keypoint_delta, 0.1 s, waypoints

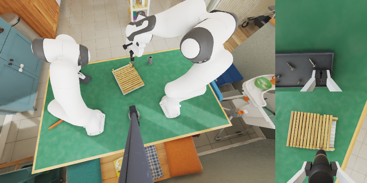R -51 635 612, -34 91 -23, -56 0 83, 36. L -633 870 514, 0 100 0, -90 0 44, 3. Camera 887, 0 93 36, 100 0 0

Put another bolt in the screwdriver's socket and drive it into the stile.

R501503499479501531520501472 L500499499496501503504501499
